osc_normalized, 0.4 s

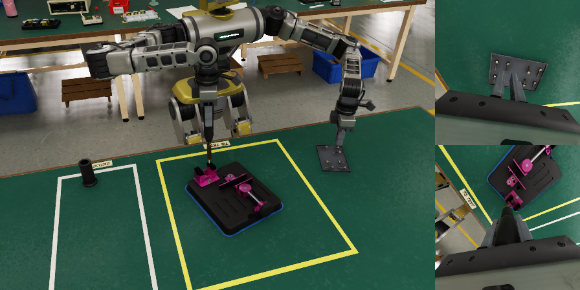R 381 -211 242, 0 0 -100, 92 -38 0, 34. L 464 259 63, 0 1 -100, 85 -53 0, 12. Base. Camera 1231 -603 841, -72 36 -60, 45 89 0

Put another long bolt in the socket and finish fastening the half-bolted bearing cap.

[0.004, 0.002, -0.034, 0.000, 0.000, 0.000, 0.56, 0.000, 0.000, 0.000, 0.000, 0.000, 0.000, 0.78, 0.000, 0.000, 0.000]
